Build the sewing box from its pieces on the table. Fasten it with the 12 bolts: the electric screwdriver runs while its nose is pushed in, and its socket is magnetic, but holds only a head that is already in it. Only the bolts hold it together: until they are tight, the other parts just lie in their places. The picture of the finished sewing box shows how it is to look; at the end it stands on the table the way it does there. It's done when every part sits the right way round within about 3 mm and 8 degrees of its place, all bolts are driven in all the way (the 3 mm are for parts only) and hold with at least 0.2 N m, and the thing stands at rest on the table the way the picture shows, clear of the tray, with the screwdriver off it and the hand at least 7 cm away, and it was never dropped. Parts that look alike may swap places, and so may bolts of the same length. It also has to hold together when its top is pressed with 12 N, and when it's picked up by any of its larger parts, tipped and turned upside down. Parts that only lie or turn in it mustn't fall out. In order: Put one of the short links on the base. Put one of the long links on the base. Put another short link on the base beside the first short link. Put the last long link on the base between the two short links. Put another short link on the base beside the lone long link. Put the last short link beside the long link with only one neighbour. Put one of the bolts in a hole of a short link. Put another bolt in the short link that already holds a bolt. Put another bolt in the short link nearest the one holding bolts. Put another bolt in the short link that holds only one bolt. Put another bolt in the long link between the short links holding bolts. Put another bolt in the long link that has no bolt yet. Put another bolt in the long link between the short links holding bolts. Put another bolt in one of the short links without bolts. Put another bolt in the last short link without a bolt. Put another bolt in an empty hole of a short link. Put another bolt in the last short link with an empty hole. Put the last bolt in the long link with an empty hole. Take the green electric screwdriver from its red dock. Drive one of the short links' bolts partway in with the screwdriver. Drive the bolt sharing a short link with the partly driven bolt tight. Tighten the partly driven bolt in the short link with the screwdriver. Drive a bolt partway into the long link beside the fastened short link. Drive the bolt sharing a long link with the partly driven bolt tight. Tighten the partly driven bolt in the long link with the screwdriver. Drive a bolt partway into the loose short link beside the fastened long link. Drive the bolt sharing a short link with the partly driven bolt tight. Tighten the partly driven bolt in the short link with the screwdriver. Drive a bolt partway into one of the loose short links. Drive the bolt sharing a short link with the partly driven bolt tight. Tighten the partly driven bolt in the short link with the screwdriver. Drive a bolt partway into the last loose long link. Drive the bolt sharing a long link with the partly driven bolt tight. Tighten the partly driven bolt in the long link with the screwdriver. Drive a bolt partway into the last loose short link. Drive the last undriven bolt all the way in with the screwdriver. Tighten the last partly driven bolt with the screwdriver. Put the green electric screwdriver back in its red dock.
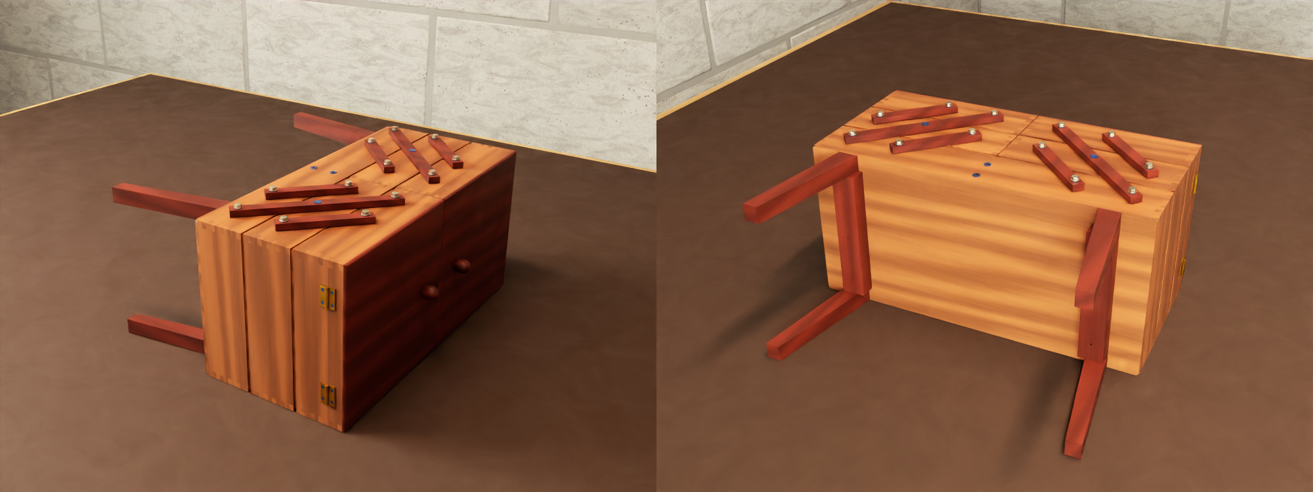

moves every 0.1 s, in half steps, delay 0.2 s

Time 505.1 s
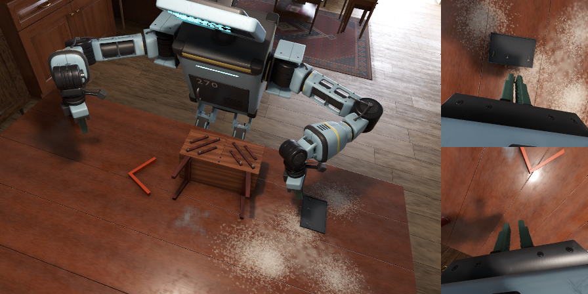C546 R400698450500600501551501414018e382665522 L596727417532594491464504407006e644664460

L430432547523500547500
L427446550523500547500
L421464557522500549500
L414474561522500549500
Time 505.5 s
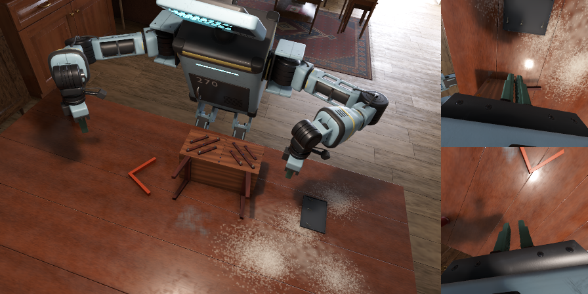C546 R400697450500600500551500414018e382664522 L581711427497600507462506408006e648659465

L418488560521500547500
L428502555518500541500
L447512542515498532500
L464520526510498522500
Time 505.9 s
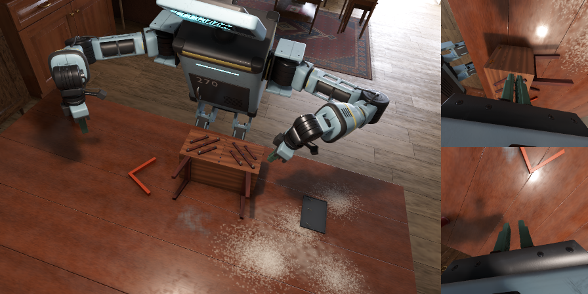C546 R400698450500600501551501414018e382664522 L564706440464590523459506409006e650661467

L481520513505500512500
L494516505503500505500
L499510502
hold
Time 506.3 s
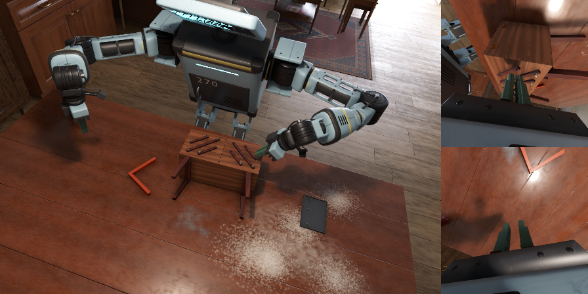C546 R400698450500600501551501414018e382664522 L556709446449581529458506409006e651663469

hold
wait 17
L501502498
L501506498
L501510498503500499500
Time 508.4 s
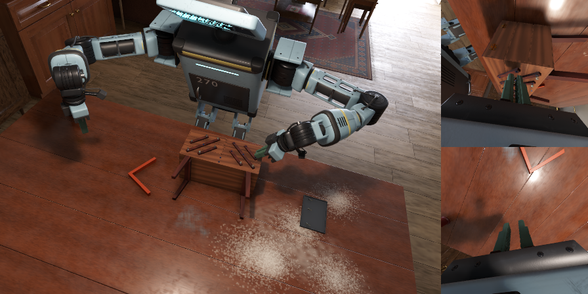C546 R400698450500600501551501414018e382664522 L556710446448580529459506409006e651664469

L502510501
L502508501
L502506501
L500504500
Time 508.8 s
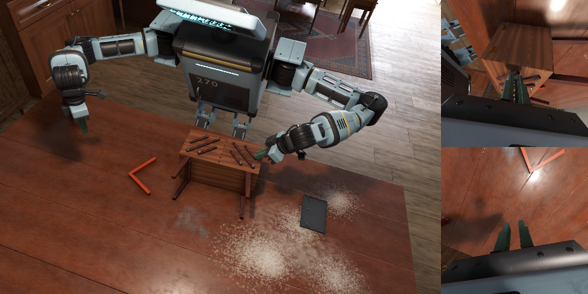C546 R400698450500600501551501414018e382664522 L556712446449580530459508409006e650664468

L500504500
hold
hold
hold
hold
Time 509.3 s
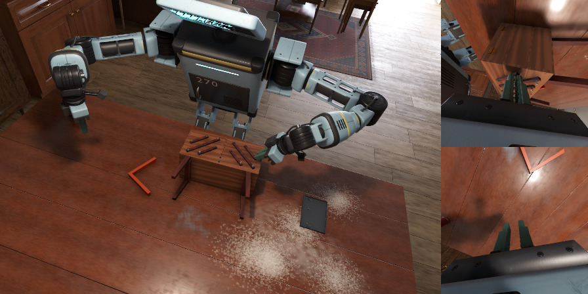C546 R400698450500600501551501414018e382664522 L556713446449580530459507409006e650664469

hold
L501504498
L498504499
hold
L500504500
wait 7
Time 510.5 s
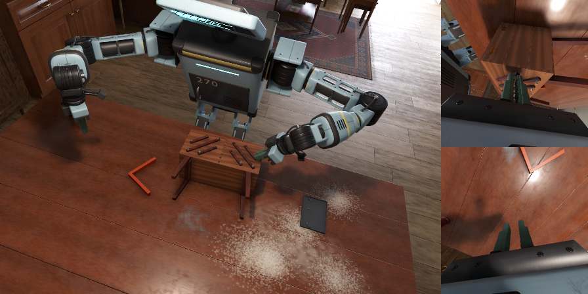C546 R400698450500600501551501414018e382664522 L556713446448580530458507409006e650664469

hold
L500500500
L502494501
L500488500
L500486500
L500492500
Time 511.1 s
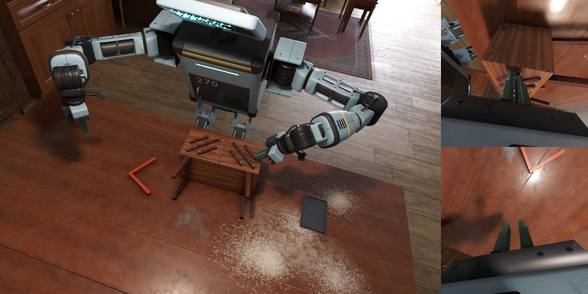C546 R400698450500600501551501414018e382664522 L556712446449580530459508409006e651664469

hold
hold
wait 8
L500504500
L500508500
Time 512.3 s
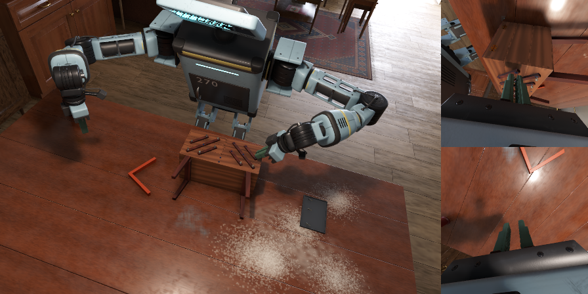C546 R400698450500600501551501414018e382664522 L556711446449580530459508409006e651664469

L501508498
L501508498
L500506500
L500504500
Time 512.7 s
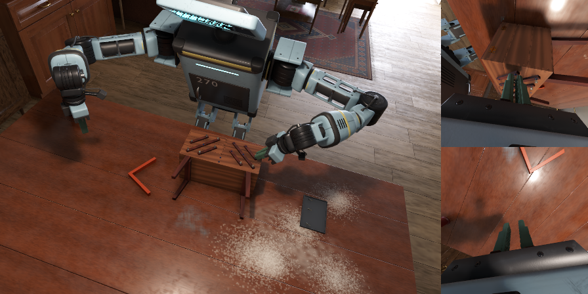C546 R400698450500600501551501414018e382664522 L556712446449580530459508409006e650664469

hold
L503502499
L502502501
hold
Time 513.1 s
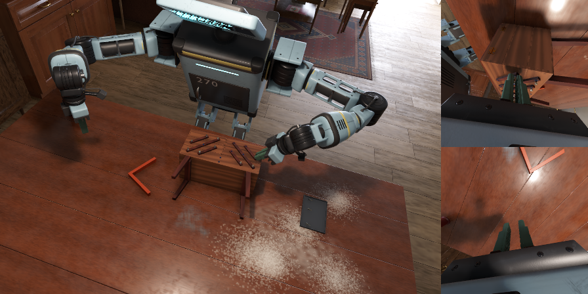C546 R400698450500600501551501414018e382664522 L556713446449580530459508409006e650664469

L498502499
hold
hold
hold
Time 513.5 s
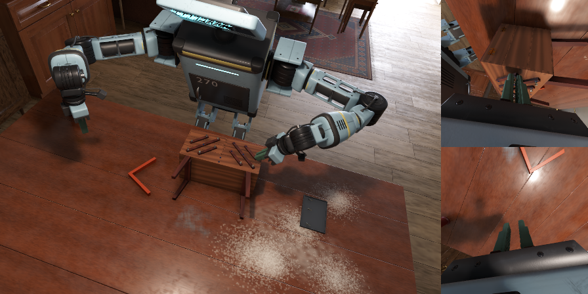C546 R400698450500600501551501414018e382664522 L556713446449580530459508409006e651664469

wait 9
L498502499
L497504501
L497504501
L500504500
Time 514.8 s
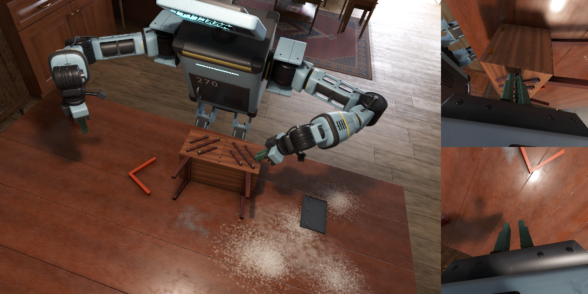C546 R400698450500600501551501414018e382664522 L556714446449580530459508409006e650665468

L500502500500500500514
L500500500500500500506
L500500500
hold
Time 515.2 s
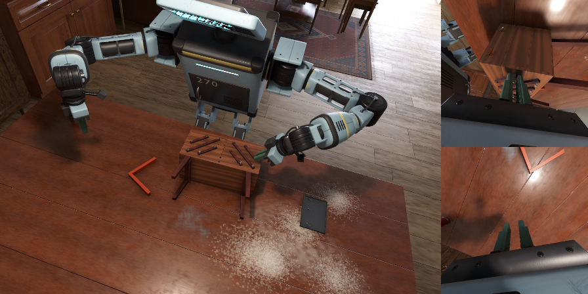C546 R400698450500600501551501414018e382664522 L556714446449580530459508409016e650665468

hold
hold
hold
hold
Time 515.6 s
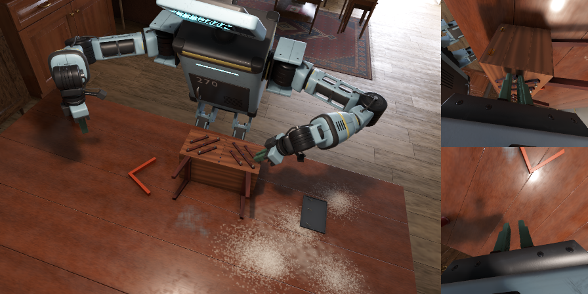C546 R400698450500600501551501414018e382664522 L556714446449580530459507409012e650665468

hold
hold
hold
hold
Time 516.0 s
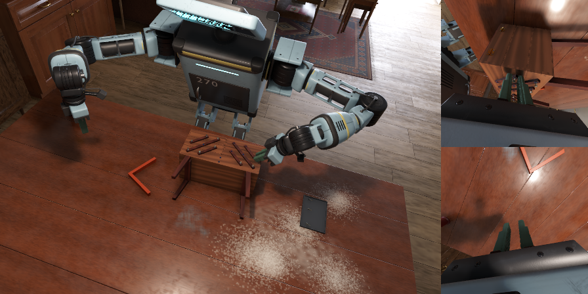C546 R400698450500600501551501414018e382664522 L556714446449580530459508409012e650665468

hold
hold
hold
hold
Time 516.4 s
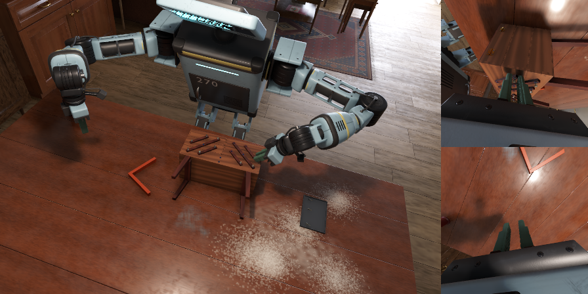C546 R400698450500600501551501414018e382664522 L556714446449580530459508409012e650665468

hold
hold
hold
hold
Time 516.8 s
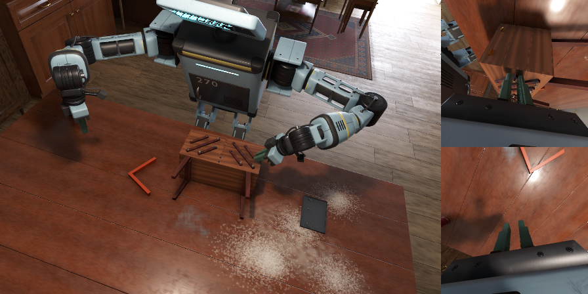C546 R400698450500600501551501414018e382664522 L556714446449580530459508409012e650665468

hold
hold
hold
hold
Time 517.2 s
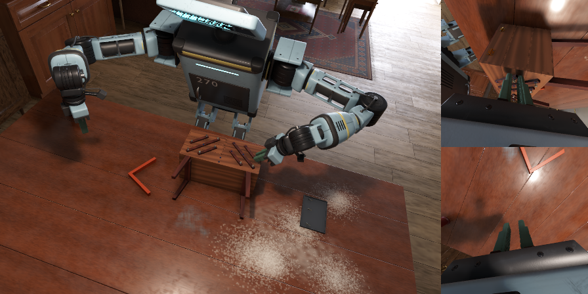C546 R400698450500600501551501414018e382664522 L556714446449580530459508409012e650665468

hold
hold
hold
hold
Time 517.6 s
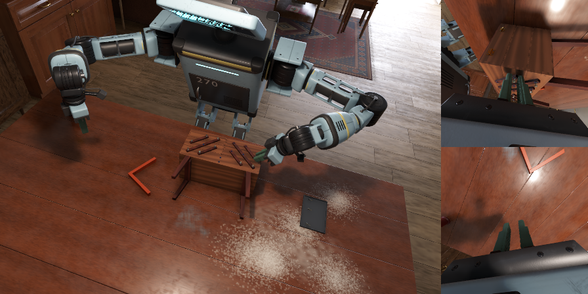C546 R400698450500600501551501414018e382664522 L556714446449580530459508409012e650665468

hold
hold
hold
hold
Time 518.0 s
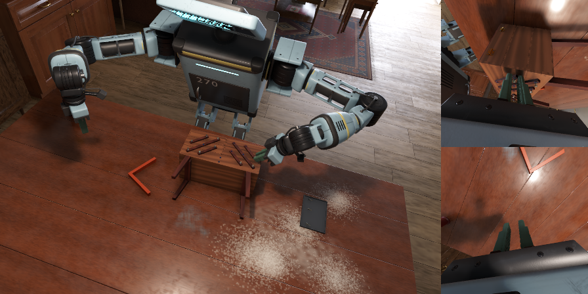C546 R400698450500600501551501414018e382664522 L556714446449580530459508409012e650665468

hold
hold
hold
hold
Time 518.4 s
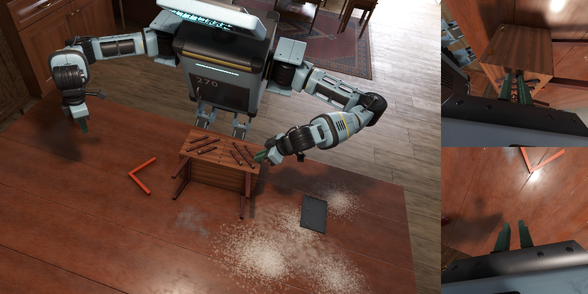C546 R400698450500600501551501414018e382664522 L556714446449580530459508409012e650665468

hold
hold
hold
hold
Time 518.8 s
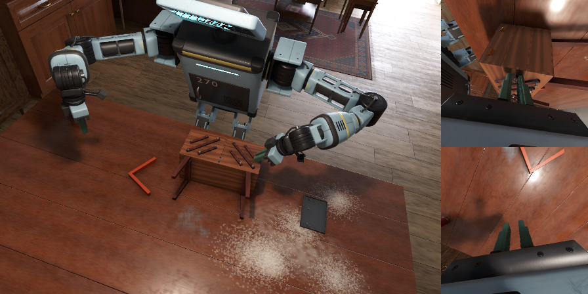C546 R400698450500600501551501414018e382664522 L556714446449580530459508409012e650665468

hold
hold
hold
hold
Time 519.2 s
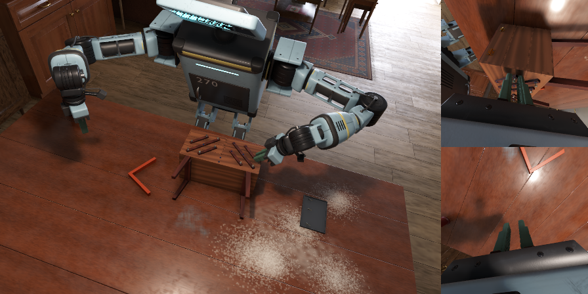C546 R400698450500600501551501414018e382664522 L556714446449580530459508409012e650665468

hold
hold
hold
hold
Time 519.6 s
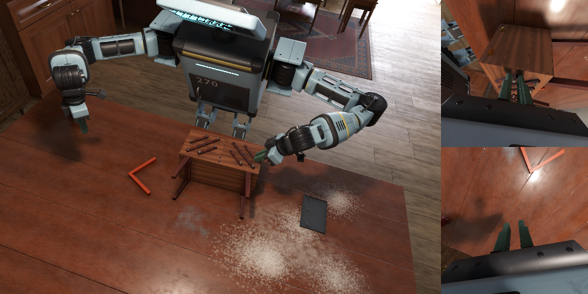C546 R400698450500600501551501414018e382664522 L556714446449580530459508409012e650665468

hold
hold
hold
hold
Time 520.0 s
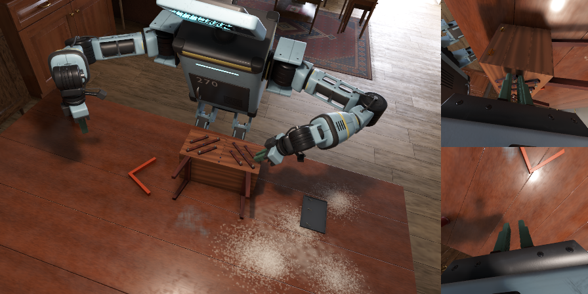C546 R400698450500600501551501414018e382664522 L556714446449580530459508409012e650665468

hold
hold
L500494500
L500486500
